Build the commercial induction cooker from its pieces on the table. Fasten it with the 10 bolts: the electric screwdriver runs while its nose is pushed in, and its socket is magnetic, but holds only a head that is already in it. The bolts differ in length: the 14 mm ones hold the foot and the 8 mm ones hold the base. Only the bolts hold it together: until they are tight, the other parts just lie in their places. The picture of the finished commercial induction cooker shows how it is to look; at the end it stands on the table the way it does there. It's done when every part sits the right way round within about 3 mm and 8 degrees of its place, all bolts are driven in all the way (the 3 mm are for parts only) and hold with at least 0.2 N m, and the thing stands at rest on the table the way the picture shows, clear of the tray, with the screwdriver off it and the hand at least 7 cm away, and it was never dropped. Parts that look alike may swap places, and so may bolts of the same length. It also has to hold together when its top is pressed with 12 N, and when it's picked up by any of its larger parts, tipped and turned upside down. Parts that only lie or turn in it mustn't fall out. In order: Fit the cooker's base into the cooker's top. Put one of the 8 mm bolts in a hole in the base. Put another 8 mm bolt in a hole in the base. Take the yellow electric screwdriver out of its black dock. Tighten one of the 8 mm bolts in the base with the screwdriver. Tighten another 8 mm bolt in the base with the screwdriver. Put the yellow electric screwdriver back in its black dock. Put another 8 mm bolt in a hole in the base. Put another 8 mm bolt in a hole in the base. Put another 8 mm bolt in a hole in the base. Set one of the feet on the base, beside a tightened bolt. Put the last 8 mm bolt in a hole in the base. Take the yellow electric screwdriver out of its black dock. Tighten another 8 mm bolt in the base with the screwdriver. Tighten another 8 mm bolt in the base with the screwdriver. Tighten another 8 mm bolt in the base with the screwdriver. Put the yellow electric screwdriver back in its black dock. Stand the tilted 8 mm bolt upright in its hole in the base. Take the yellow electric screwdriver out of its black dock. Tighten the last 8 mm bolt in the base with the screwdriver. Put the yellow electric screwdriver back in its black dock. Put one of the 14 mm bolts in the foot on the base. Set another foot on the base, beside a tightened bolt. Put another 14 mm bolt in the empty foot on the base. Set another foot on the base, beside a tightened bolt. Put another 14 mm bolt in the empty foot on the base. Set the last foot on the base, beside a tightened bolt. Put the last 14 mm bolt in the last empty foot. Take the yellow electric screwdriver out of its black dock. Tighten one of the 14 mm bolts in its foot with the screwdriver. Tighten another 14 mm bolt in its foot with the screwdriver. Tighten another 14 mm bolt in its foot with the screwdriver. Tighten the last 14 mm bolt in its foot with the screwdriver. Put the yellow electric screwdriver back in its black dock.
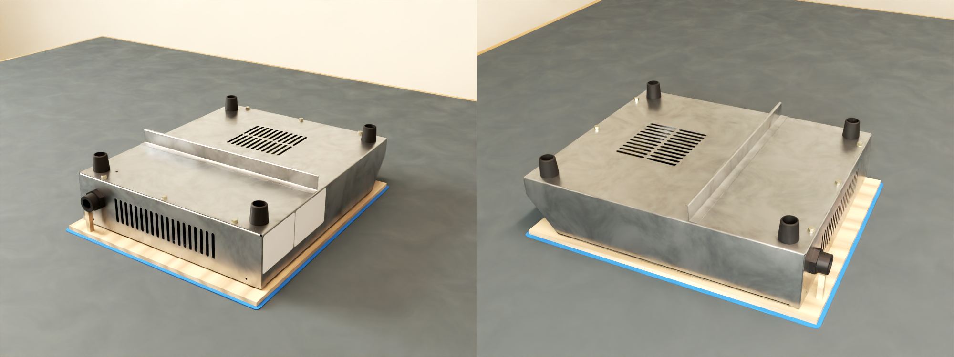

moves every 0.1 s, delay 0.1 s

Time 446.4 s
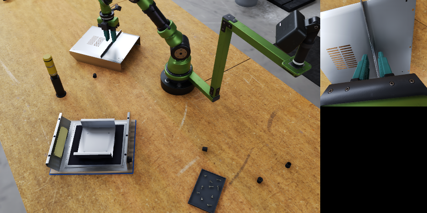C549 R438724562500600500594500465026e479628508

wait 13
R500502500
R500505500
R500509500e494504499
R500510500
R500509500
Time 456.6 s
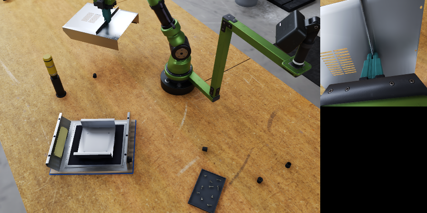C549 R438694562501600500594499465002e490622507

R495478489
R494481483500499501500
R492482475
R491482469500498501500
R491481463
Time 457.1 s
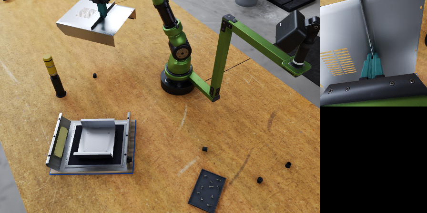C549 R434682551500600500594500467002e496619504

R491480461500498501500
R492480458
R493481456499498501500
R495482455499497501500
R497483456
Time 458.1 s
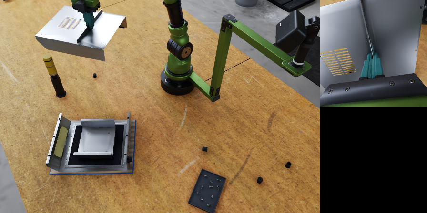C549 R431667505499600500596500473002e508616500

R505496453500497501500
R506499454500496500500
R507502453500497500500
R507505453500497501500
R508508455499496501500
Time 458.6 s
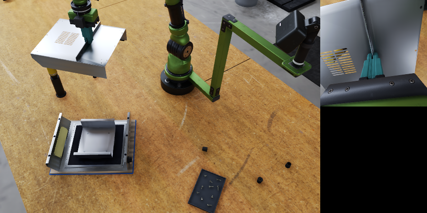C549 R434668477499600500598501478002e510616497

R508511456499496500500e499502486
R508513456500496500500
R507515456501496501500
R505517458500496501500
R505520459500496500500
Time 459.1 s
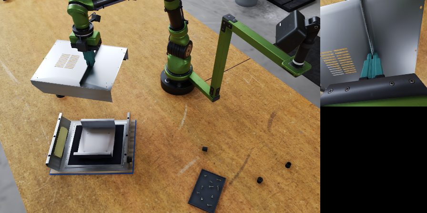C549 R439676453499600500599501485002e509617488

R506522460500496500500
R505523461500496500500
R504524462500495500500
R502526463500495500500
R501526464500496500500
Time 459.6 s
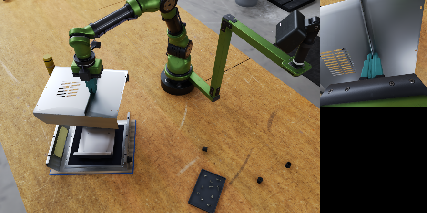C549 R441689434501600500600499493002e505621479

R501527466500496501500
R501527468500495501500
R501525474500496500500
R500521481500497500500
R500518488
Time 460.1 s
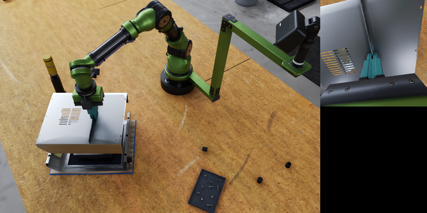C549 R442704417502600501600498500002e500629466

R500515494
R500511497
R499506499
hold
hold
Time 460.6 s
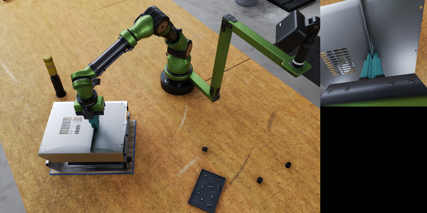C549 R442711414502600500600498501002e498632462

R500498500
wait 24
R499499500
R499500500500499501500
R499501500500499502500
R500503501e503501497
R500504501
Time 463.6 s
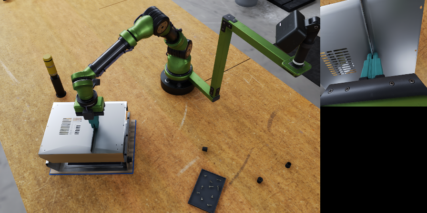C549 R442713415500600500600500502002e499632462

R500504501
R500503500
R500503499
hold
hold
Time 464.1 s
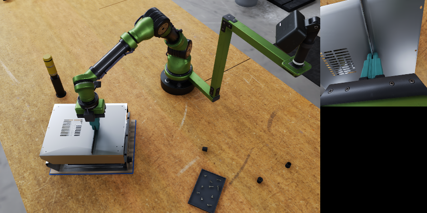C549 R442715415500600500600499502002e499633461

R499498500
hold
hold
R500498500
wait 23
R500499500
R500501500
R501504500
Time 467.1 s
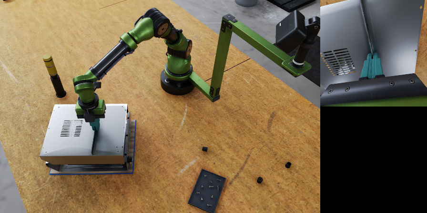C549 R442716415500600500600500502002e499633461

R502506500500501501500
R504507500
R504507500
R503506500
R501504500
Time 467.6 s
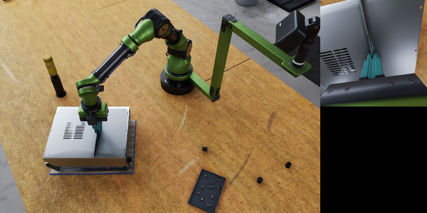C549 R444720415500600500600500501002e499633460

R501504500
R501504500
R501504500
R501504500
R501503500
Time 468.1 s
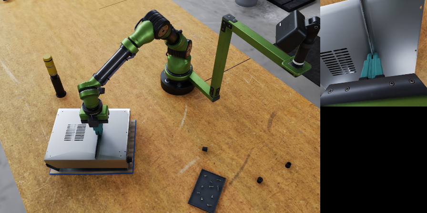C549 R444724415500600500600500501002e499634460

R500502499
R500501499
hold
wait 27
R500499499
R500501499499499500500
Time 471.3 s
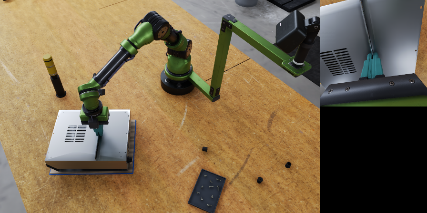C549 R444725415500600501600500501002e498634459

R500503499
R500505499
R500505499500500500500
R500503500
R500501500
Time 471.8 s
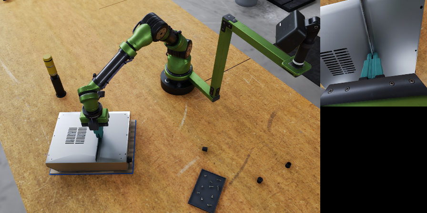C549 R444728414501600500600499502002e497635458

R500500500
R500500501
hold
R500500501
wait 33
R500499500
R500498500
R500497500
R500497501
hold
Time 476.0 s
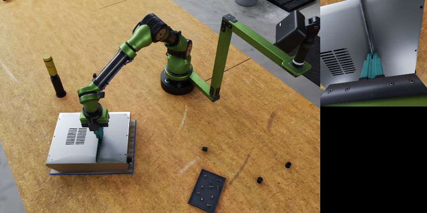C549 R444728414501600500600499502002e497636458

R500499500
R500500500
hold
R500500500
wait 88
R500502500499500500520
hold
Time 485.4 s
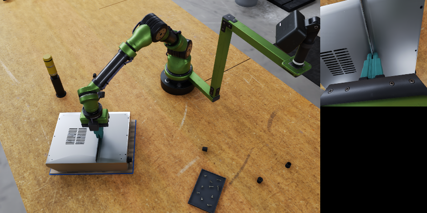C549 R444728415501600500600499502002e497636458

hold
hold
hold
R501501500500500500500
hold
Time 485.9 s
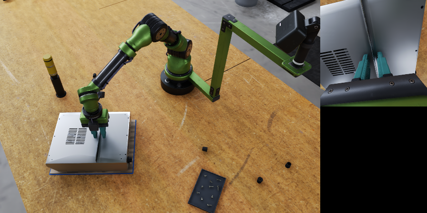C549 R444729415501600500600499502023e497636458

R500499500
R500496500
R500491499
R499486499
R501484499
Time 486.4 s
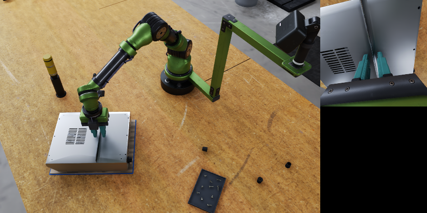C549 R444726414501600500600499502022e497635459

R505485499
R512488497500501501500
R518491495501502502500
R525492491501503503500
R532494487500504504497
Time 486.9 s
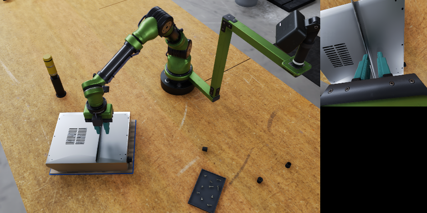C549 R450719413499600500600501500022e502631461

R539494484500505504507e528492501
R544493483500506504505
R546494481499507503500
R546495479498508503505
R545496478498509503500e513497503
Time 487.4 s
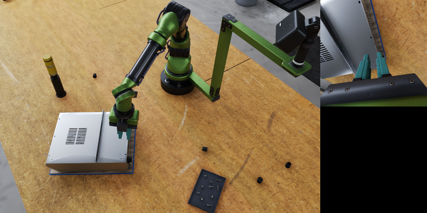C549 R472716404492600499599508488019e516627463

R545497478498509503490e505497503
R544499477497509502500e502500500
R545502476497510501504e503502496
R545504474496510500500e501506491
R545507473496510499500e500509487
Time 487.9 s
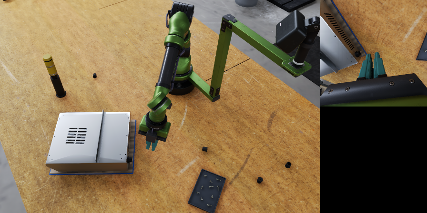C549 R497715391487599497595512471009e520627463

R543509473496510499500e502511484
R542512473496509498500
R542516474496508497500e504517480
R542520475497508497500e501520478
R539521477498507497500e501522477
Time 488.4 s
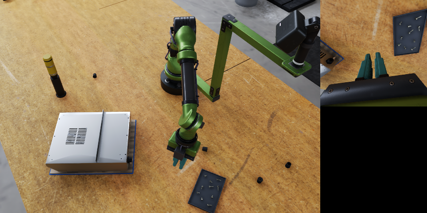C549 R521722377489599492589506455013e522633454

R538522479498505496500e502523479
R532520484499503496500
R525516489499502497500e503517486
R517511493
R510507495e497508494
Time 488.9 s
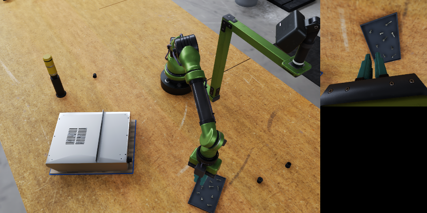C549 R538733368494599491585501448013e524646443

R505503498500500499500
hold
R500500500
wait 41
R501502501500499500500
R503507503500498500500
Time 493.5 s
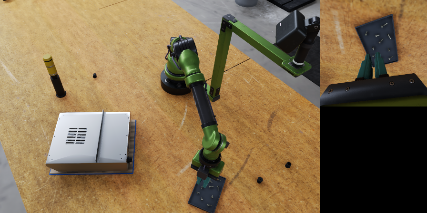C549 R540734367495599491585500448013e523647442

R504512506500497500500
R505517509500497500500
R505517509500497500500
R504515506
R501512503500499500500
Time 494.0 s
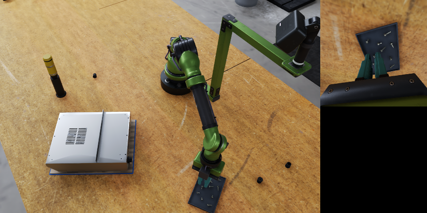C549 R542740371495599491588500452013e523647442

R500508501
R500504500
R500502500
hold
hold
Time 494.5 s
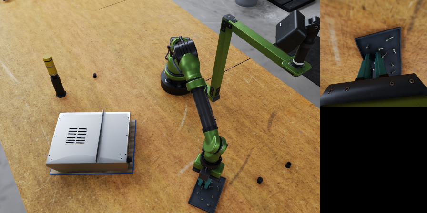C549 R542744372495599491588500453013e523648441

R500501499
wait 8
R500500500500500500487
hold
hold
hold
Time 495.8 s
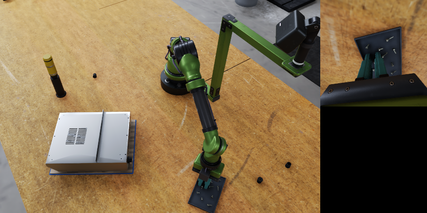C549 R542745371495599491588500453012e523649441

hold
hold
hold
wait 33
R500499500
R500498500
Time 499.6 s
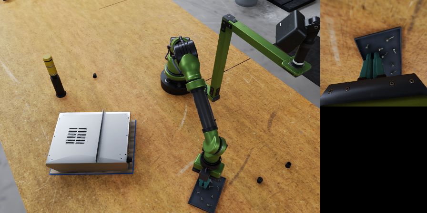C549 R542744371495599491588500453006e523649441

R501495501
R501492501
R498490500500499501500
R495489500501498502500
R489488501501496503500
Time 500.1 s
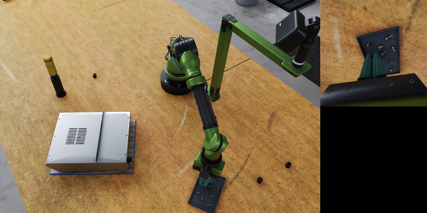C549 R542741371494599491589501454006e523647442

R482489501501494504500
R473488502502490507500
R464486504503487509500
R456485504504485511500
R452483503505483512500
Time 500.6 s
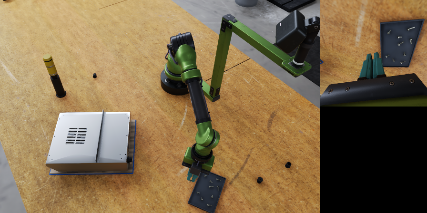C549 R528734373484598492594513470006e521643444

R450482502507482513500
R448482502507481513500
R447483503508481513500
R448484504509481513500
R448486504510481513500
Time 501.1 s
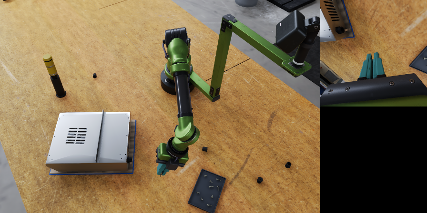C549 R497723374461592496591539511006e515640448

R448488504511480513500
R448489505512481513500
R448490505512481513500
R447491506513481513500
R446491507514482513500
